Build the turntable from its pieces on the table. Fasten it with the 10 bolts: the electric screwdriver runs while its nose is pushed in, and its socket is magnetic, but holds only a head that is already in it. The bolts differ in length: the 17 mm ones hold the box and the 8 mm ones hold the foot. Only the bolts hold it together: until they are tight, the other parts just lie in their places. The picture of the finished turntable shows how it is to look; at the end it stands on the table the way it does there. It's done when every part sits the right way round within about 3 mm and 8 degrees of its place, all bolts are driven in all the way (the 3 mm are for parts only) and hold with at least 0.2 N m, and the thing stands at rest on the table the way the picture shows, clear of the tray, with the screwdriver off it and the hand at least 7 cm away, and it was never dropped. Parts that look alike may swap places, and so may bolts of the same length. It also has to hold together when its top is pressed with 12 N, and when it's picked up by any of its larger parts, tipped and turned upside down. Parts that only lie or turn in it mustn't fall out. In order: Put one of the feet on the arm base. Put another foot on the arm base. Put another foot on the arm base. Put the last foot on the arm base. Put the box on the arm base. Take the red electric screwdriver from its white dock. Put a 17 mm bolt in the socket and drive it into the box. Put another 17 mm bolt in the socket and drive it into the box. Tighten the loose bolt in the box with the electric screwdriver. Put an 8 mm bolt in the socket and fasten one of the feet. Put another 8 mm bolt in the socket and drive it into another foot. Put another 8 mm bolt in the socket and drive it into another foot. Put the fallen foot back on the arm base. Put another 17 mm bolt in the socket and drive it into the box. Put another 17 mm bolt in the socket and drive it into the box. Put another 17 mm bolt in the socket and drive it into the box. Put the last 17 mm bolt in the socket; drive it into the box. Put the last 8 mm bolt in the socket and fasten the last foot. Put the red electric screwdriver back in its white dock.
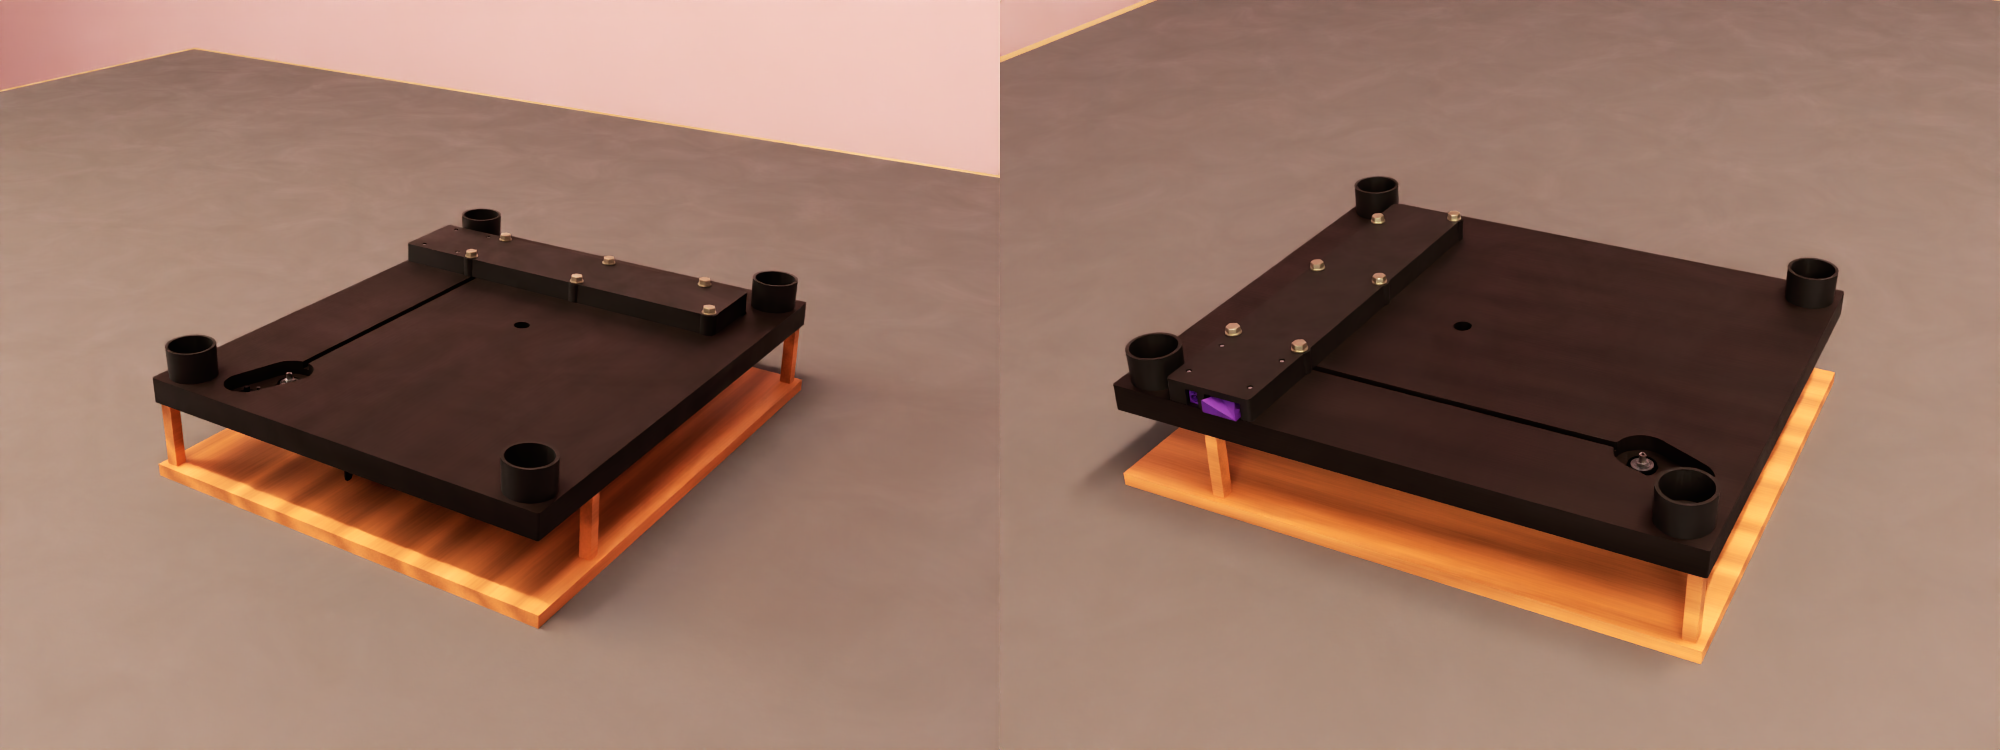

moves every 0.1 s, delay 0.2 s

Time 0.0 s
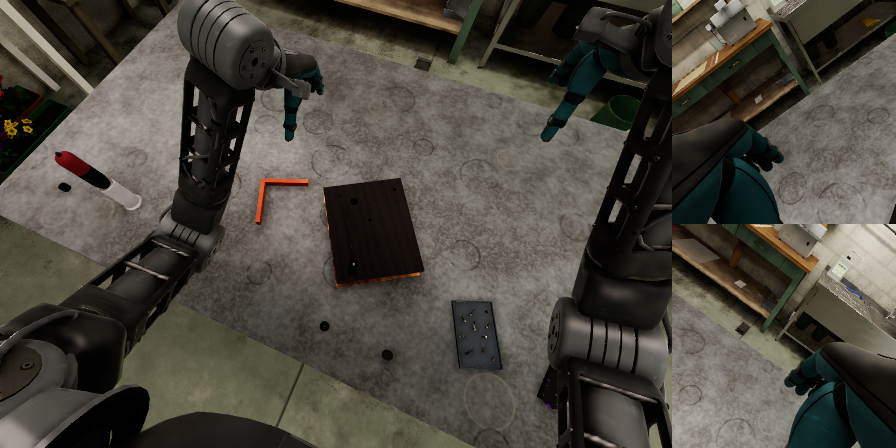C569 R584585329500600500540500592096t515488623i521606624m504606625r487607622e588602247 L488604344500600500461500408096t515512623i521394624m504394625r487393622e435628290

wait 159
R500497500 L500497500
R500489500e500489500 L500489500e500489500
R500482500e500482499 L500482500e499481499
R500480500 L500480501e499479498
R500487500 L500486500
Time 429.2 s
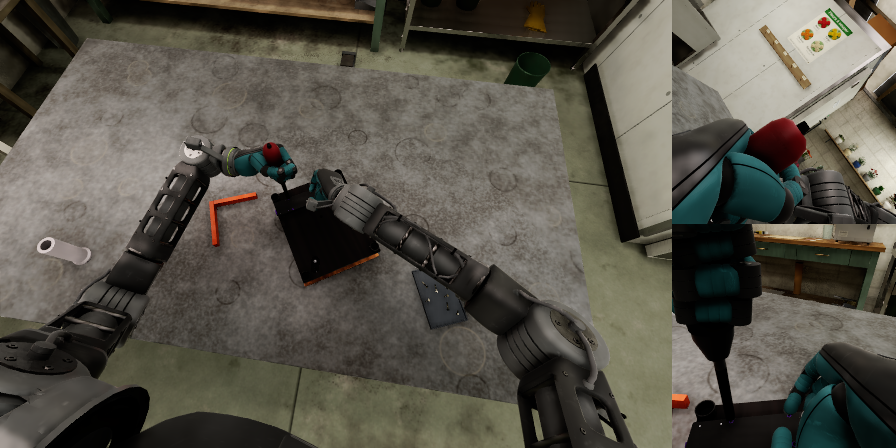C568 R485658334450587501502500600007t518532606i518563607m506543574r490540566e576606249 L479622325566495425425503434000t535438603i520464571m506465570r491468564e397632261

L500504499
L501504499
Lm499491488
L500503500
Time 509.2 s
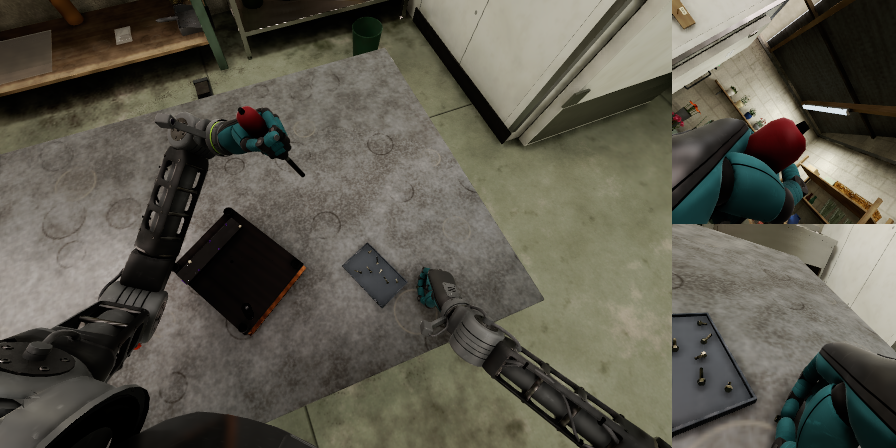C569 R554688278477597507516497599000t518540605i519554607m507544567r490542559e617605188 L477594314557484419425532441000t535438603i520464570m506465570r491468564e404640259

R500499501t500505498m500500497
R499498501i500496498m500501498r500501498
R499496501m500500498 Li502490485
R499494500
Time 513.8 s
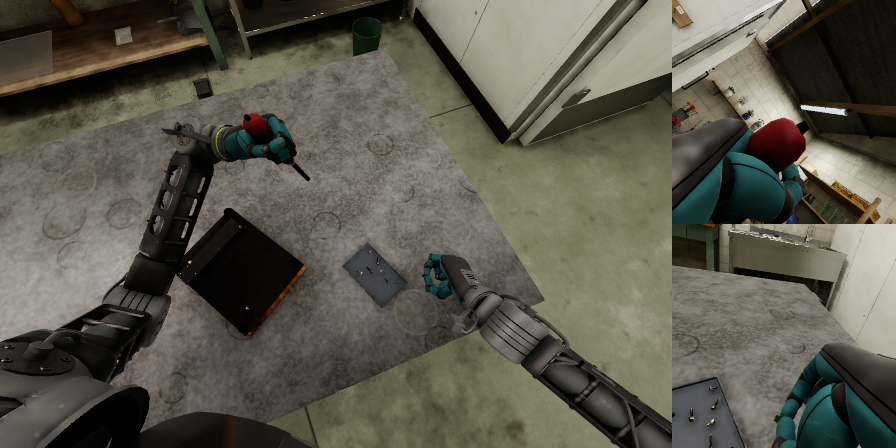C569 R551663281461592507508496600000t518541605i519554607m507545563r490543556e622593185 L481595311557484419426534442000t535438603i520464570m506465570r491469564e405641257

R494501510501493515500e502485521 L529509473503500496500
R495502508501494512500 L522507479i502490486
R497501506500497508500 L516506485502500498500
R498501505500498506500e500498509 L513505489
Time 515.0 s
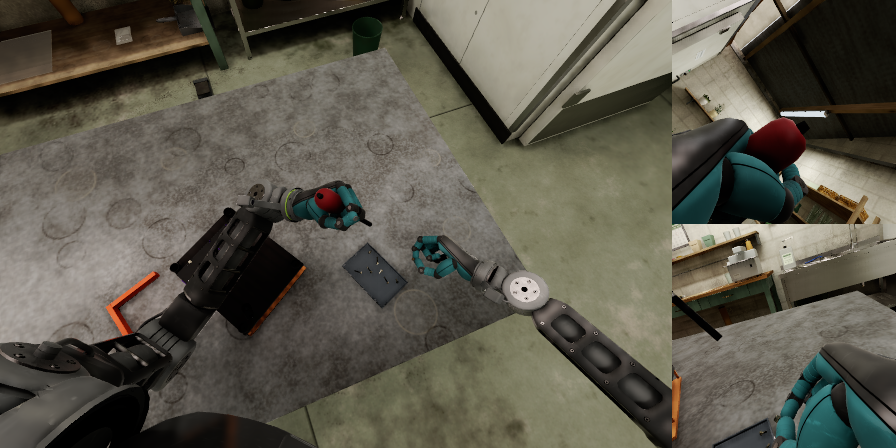C569 R544661290421561493487495599000t518541605i519554607m507545563r490543556e619600194 L510606285554481418432547444000t535438603i520464570m506465570r491469564e416648241

R492497511498494515500 L522514486
R494498508499495512500e483523510 L515512494501500499500m499491488e505501502
R497499504499496508500 L508508499
R498500502499498504500 Li501490486
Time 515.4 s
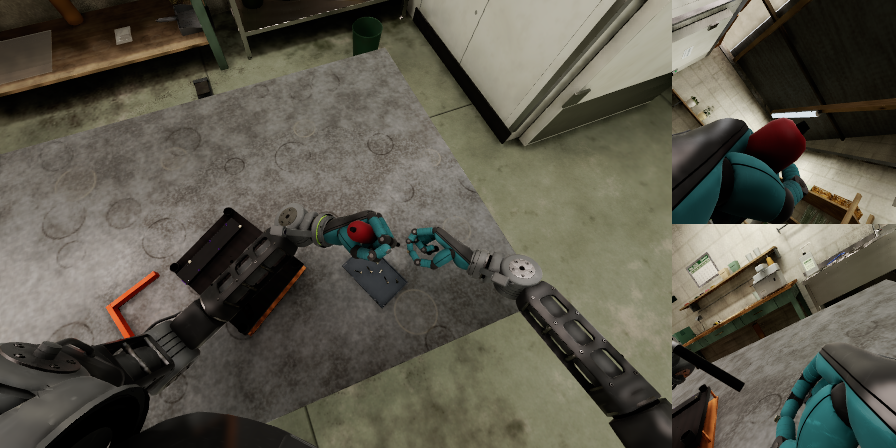C569 R540660294410541483478494597000t518542605i519554607m507545563r490543556e613611199 L522611275553480418434551445000t535438603i520464570m506465570r491469564e419648240

hold
R500500500 L501500500m500491488
hold
hold
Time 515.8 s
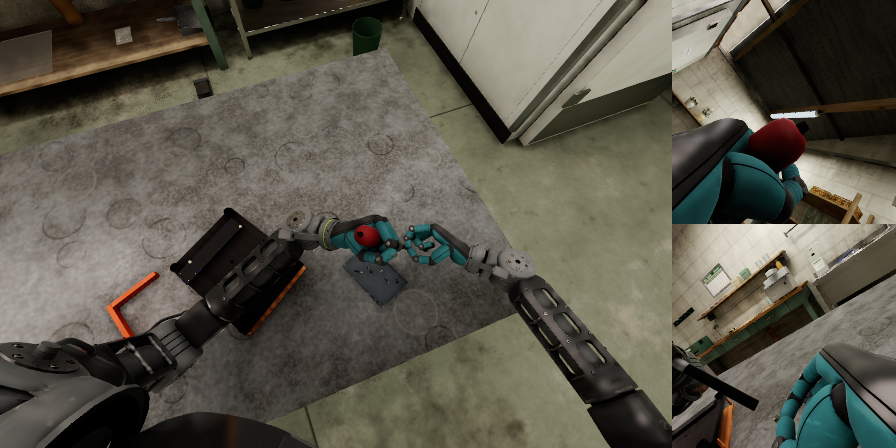C569 R539659295408534479475493597000t518542605i519554607m507545563r490543556e609615201 L524613275553480418435552445000t535438603i520464570m505465570r491469564e419648241

hold
Lm501491488
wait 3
Rt501504497
hold
hold
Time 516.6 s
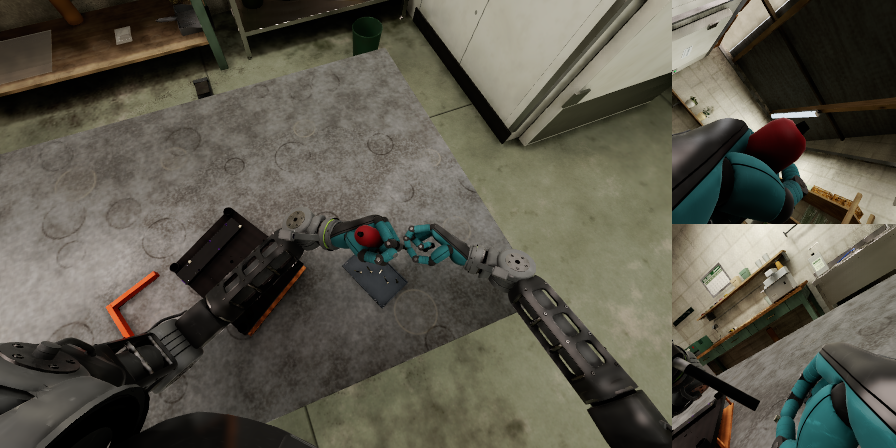C569 R539659295408534479475493597000t518542605i519554607m507545563r490543556e609615201 L524614275553480418435552445000t535438603i519464570m506465570r491469564e419648241

hold
Li502490486
hold
hold
hold
hold
Lm500491489
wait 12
Lm499492488
hold
hold
R500500500499499500500
R500499500497496500500
R499499501495492500500 Lm500491488
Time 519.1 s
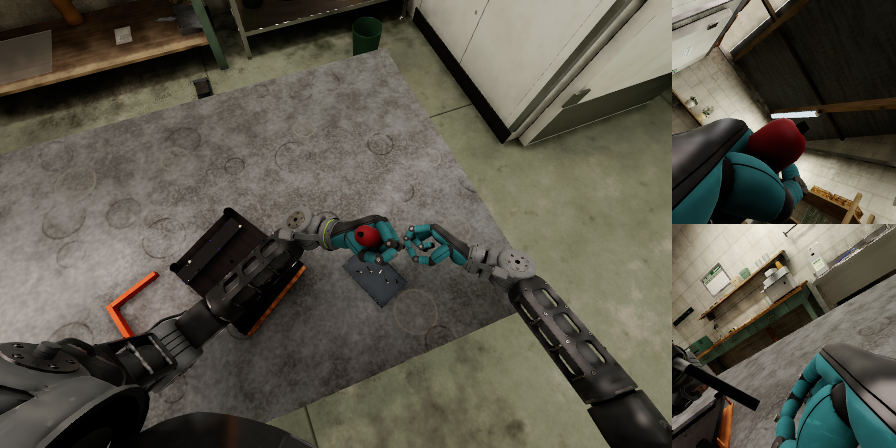C569 R539659295408534479475493597000t518541605i519554607m507545563r490543556e609615201 L524614275553480418435552445000t535438603i520464570m505465570r491469564e419648241

R499499502493488499500
R499499502491486498500
R499498502491486498500 Lm501491488
R498499502491486499500
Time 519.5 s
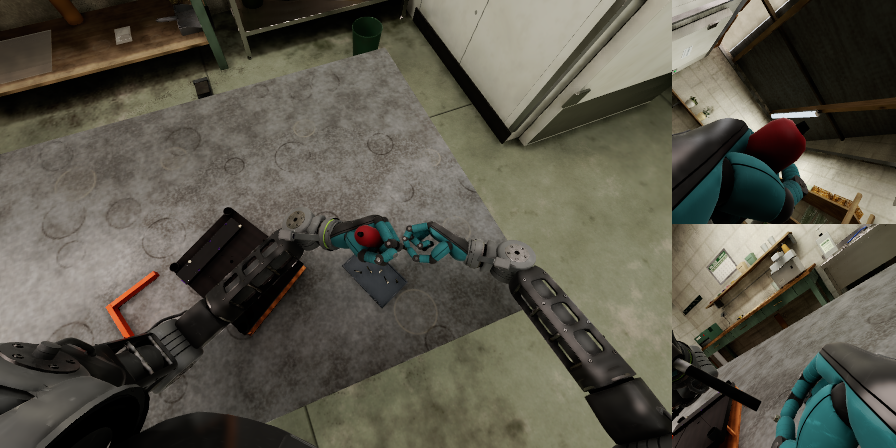C569 R539659295411532467465500594000t518541605i519554607m507545563r490543556e608614207 L524614275553480418435552445000t535438603i520464570m505465570r491469564e419648241

R498499502491486499500
R498499502490486498500
R498499502491486498500
R498499501491485499500
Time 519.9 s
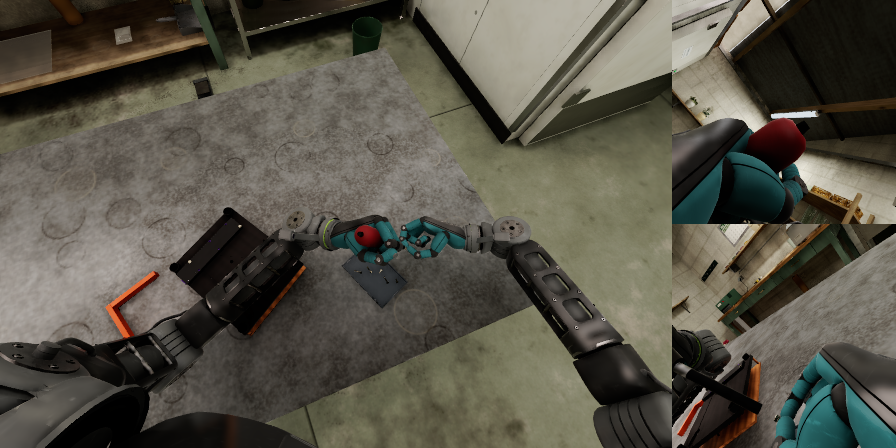C569 R539658295421528445447513584000t518541605i519554607m507545563r490543556e604612219 L524614275553480418435552445000t535438603i520464570m506465570r491469564e419648241

R498499501491485499500
R497499501491487498500 Lr500490491
R498500500493489499500
R499500500495492499500
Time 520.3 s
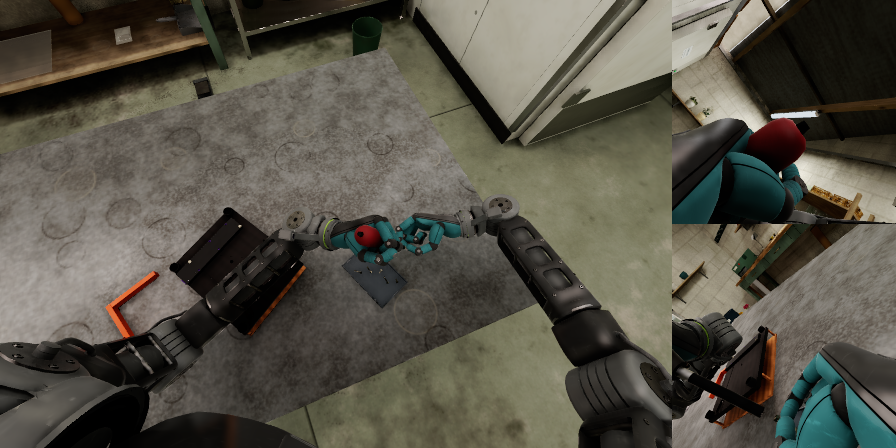C569 R538658294435520426431525568000t518541605i519554607m507545563r490543556e596610232 L524614275553480418435552445000t535438603i520464570m506465570r491469564e419648241

Lm500491488
hold
hold
hold
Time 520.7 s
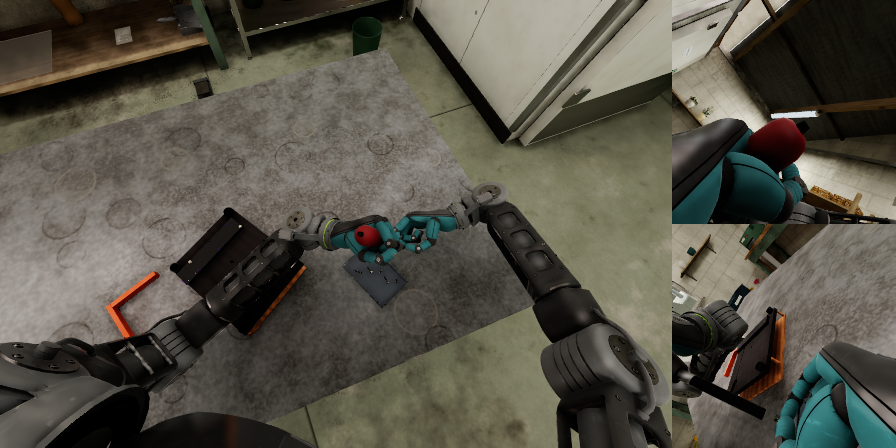C569 R538657294445515418424531557000t518541605i519554607m507545563r490543556e589609238 L524614275553480418435552445000t535438603i520464570m506465570r491468564e419648241

Ri501496498
hold
hold
Lr499490491
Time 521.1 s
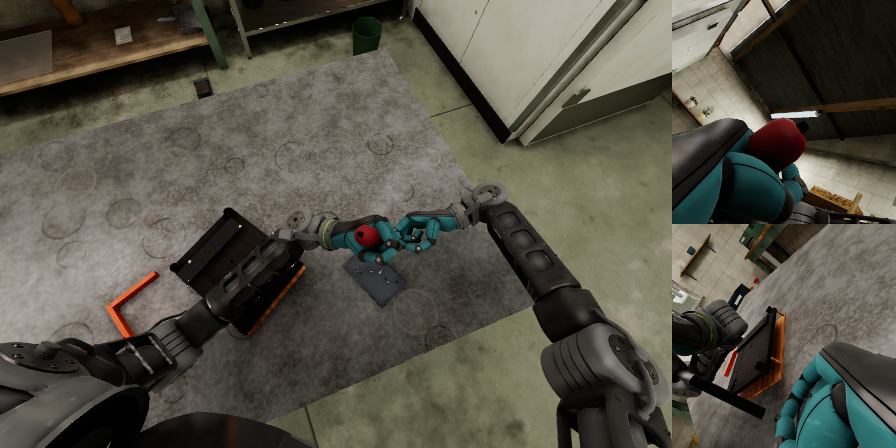C569 R538657294445515418424531557000t518541605i519554607m507545563r490543556e589609238 L524614275553480418435552445000t535438603i520464570m506465570r491468564e419648241

hold
hold
Lm499491488
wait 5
Lm500491489
hold
hold
Lm501491488
hold
Li501490485
hold
hold
hold
hold
R500498500
R500495500
R500493500 Lr499490490
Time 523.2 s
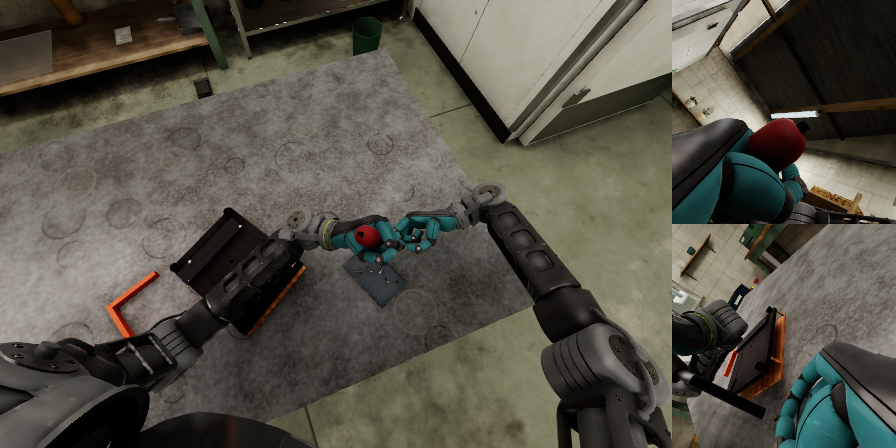C569 R538657294445515418424531557000t519541605i519554607m507545563r490543556e589609238 L524614275553480418435552445000t535438603i519464570m506465570r491468564e419648241

R499494500
hold
R499498500 Lm500491488
Lr499490491
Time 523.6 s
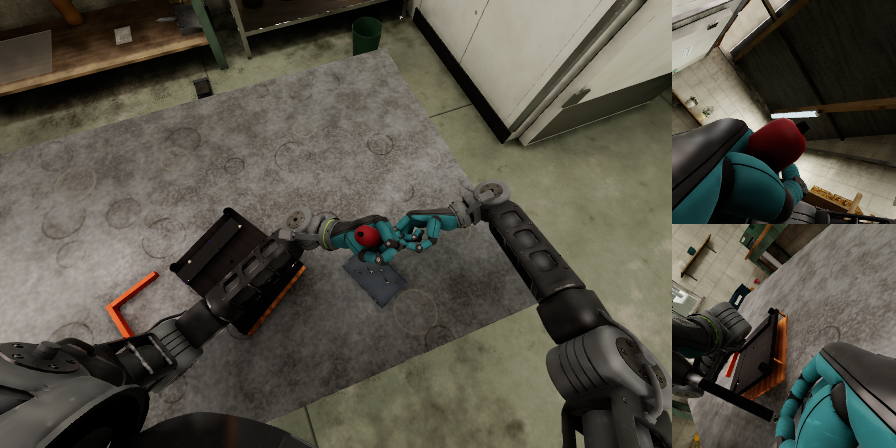C569 R538655294445515418424531557000t519541605i519554607m507545563r490543556e591609238 L524614275553480418435552445000t535438603i519464570m506465570r491469564e419648241

R500498500
Li502490486
R499498501
R498499501
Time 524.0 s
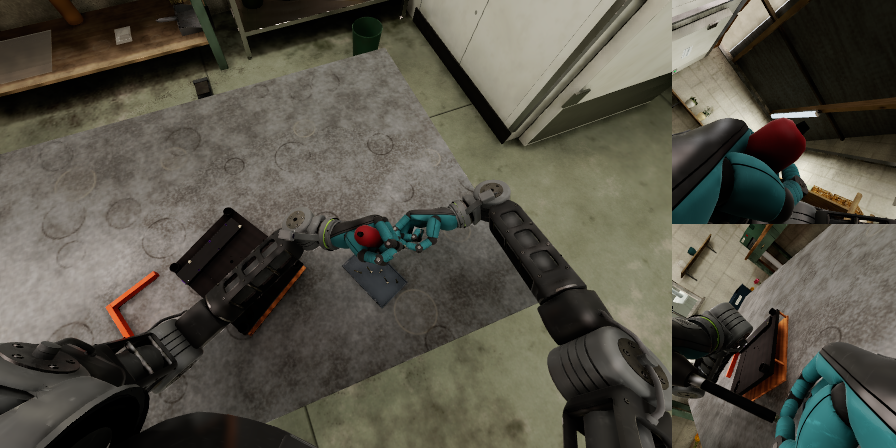C569 R538654294445515418424531557000t518541605i519554607m507545563r490543556e591609237 L524614275553480418435552445000t535438603i519464570m506465570r491469564e419648241

hold
R499499500
R500499499
hold
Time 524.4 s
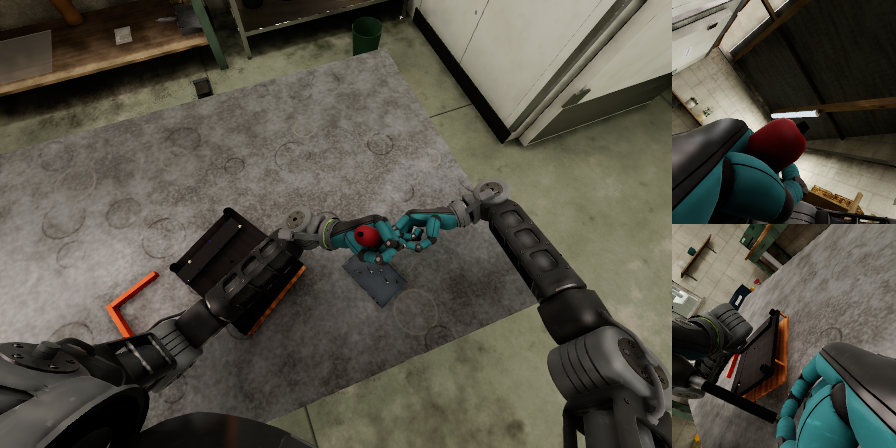C569 R537654294445515418424531557000t518541605i519554607m507545563r490543556e591609237 L524614275553480418435552445000t535438603i520464570m506465570r491469564e419648241

R499500500
hold
R500500499 Lm499491488
hold
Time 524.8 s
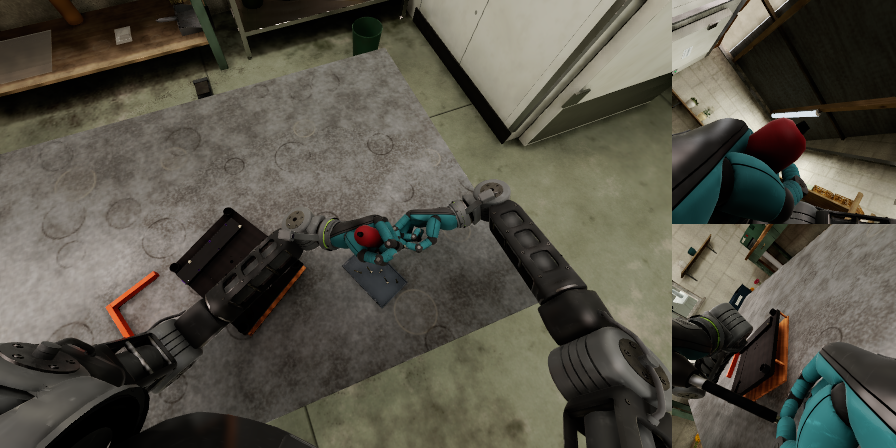C569 R538654294445515418424531557000t518541605i519554607m507545563r490543556e591609237 L524614275553480418435552445000t535438603i520464570m506465570r491469564e419648241

R499500500
R498500501
R499500500
R501500499 Lm500491488
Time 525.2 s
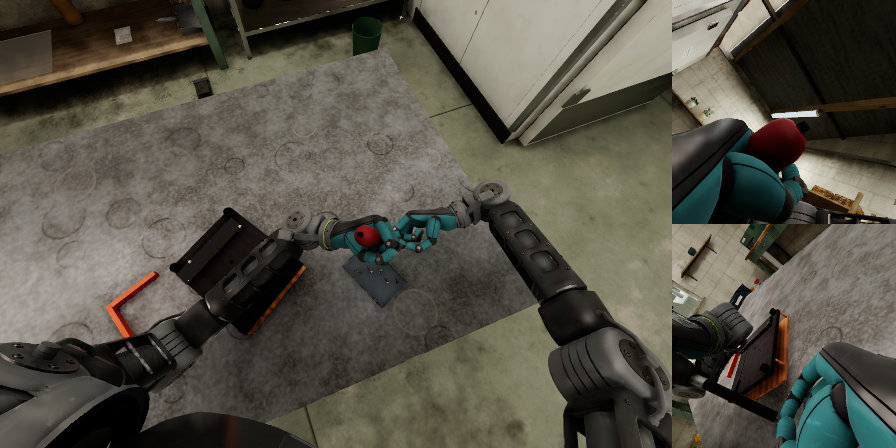C569 R538654294445515418424531557000t518541605i519554607m507545563r490543556e591609237 L524614275553480418435552445000t535438603i520464570m505465570r491469564e419648241

R500500500
R499501501
R499500500
R500499498 Lm501491488
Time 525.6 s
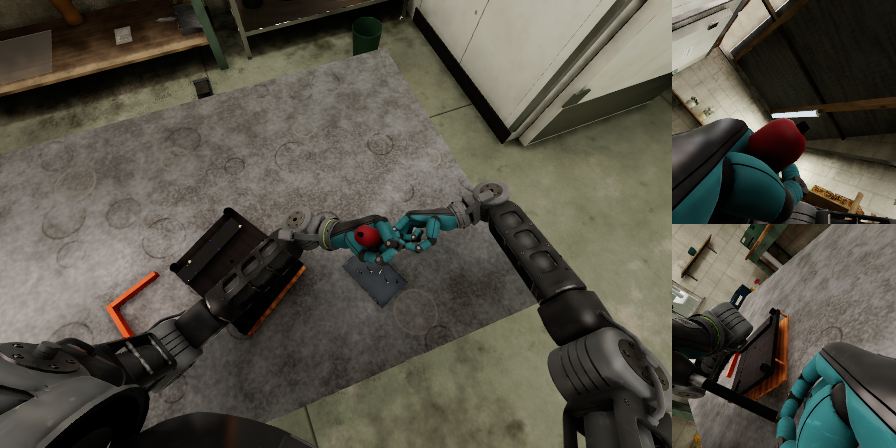C569 R537655294445515418424531557000t518541605i519554607m507545563r490543556e591609237 L524614275553480418435552445000t535438603i520464570m505465570r491469564e419648241

hold
R500499500
hold
hold
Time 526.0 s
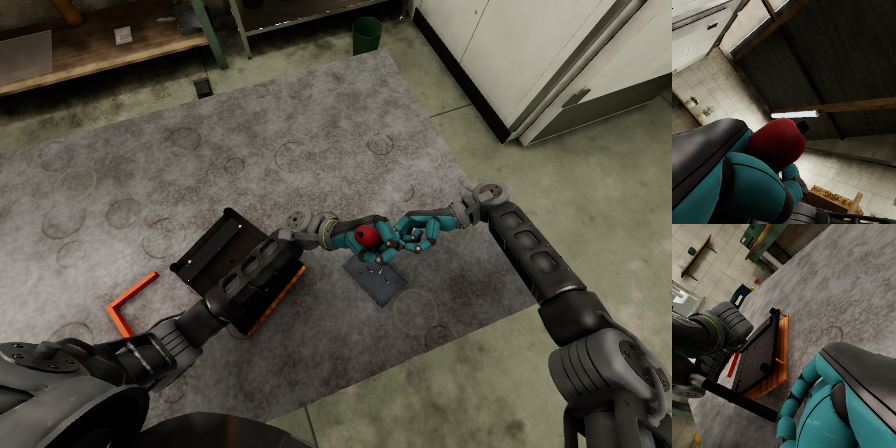C569 R537655293445515418424531557000t518541605i519554607m507545563r490543556e592609237 L524614275553480418435552445000t535438603i520464570m506465570r491469564e419648241

Rt501505497
hold
R499500500
Lr499489492
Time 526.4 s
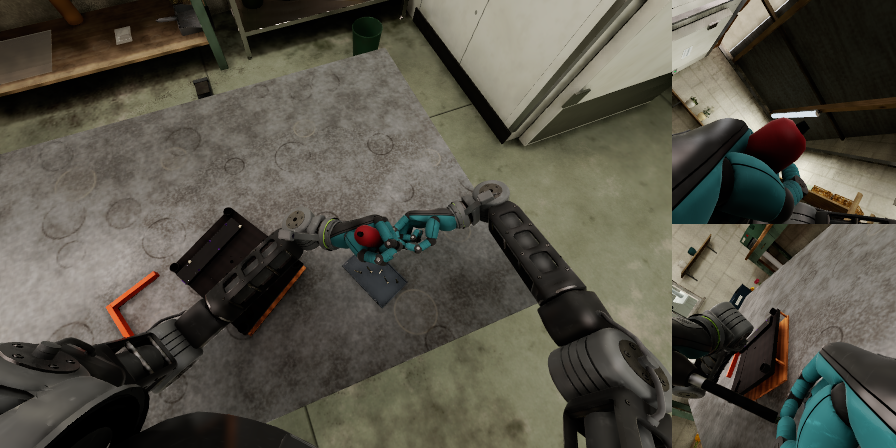C569 R537654294445515418424531557000t518541605i519554607m507545563r490543556e591609237 L524614275553480418435552445000t535438603i520464570m506465570r491469564e419648241

hold
Lm500491488
R500500500503504500500 Li501490486
R500500500506509501500t502505498e518500483
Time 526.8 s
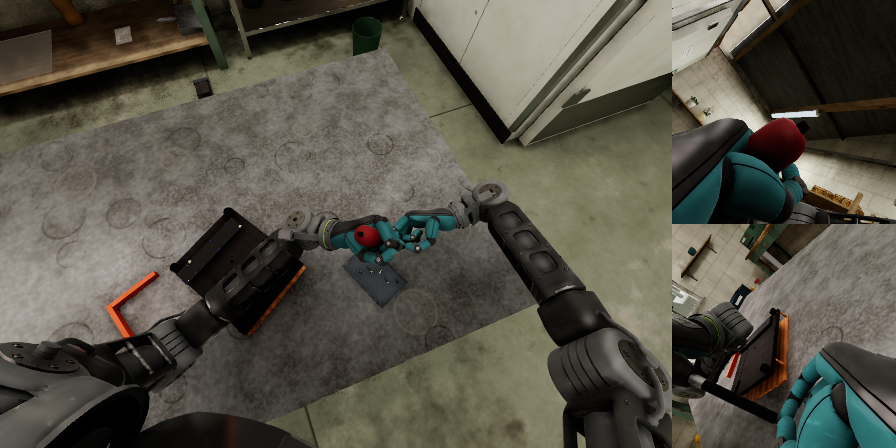C569 R537655294445515418424531557000t518541605i519554607m507545563r490543556e591609237 L524614275553480418435552445000t535438603i520464570m506465570r491468564e419648241

R501500499507512502500
R501499498507513502500 Lr499490491
R500499499508513503500 L500499500501500500500
R500499499508513503500
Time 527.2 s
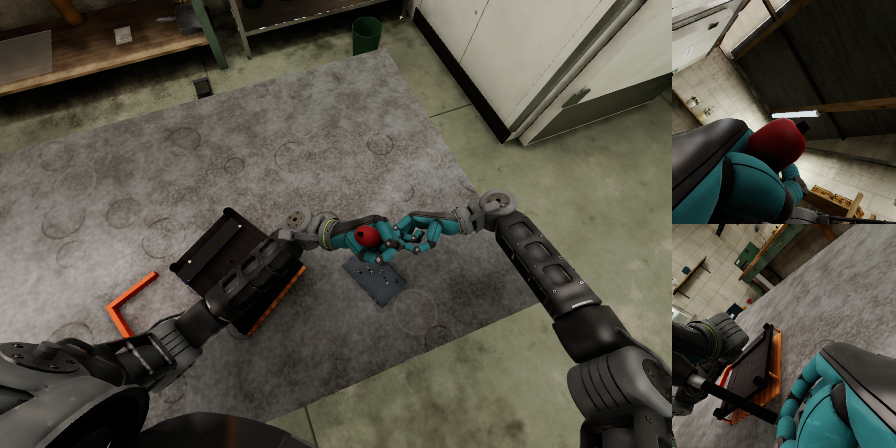C569 R537655294434520428432524569000t518542605i519554608m507545563r490543556e597609231 L524614275553480418434552445000t535438603i519464570m506465570r491468564e419648241

R501500499507513502500
R501500498507513502500i501495498
R501500499508513503500
R501500499508512503500 Lm499491488r500490491
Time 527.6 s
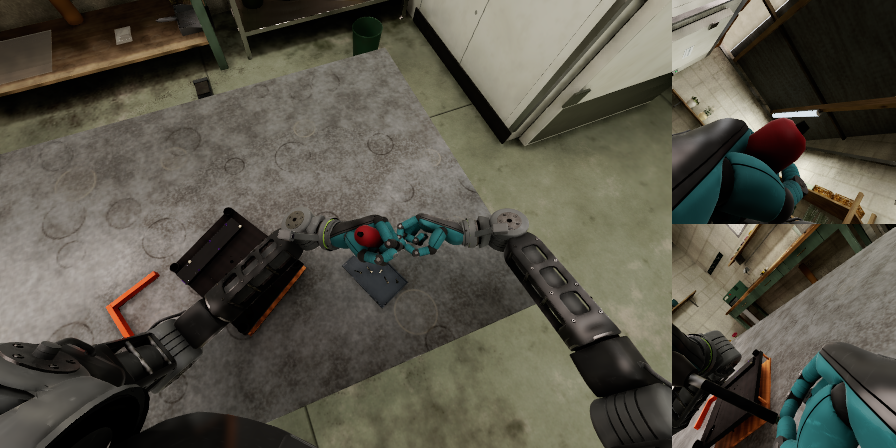C569 R536655294421525444446514583000t518542605i519554608m507545563r490543556e604612220 L524614275553480418434552445000t535438603i519464570m506465570r491468564e419648241

R500500499507512502500i500494497 Li502490486
R500500499507513502500
R500500499507513503500t502505497
R500500499507513503500i501495497e498512474
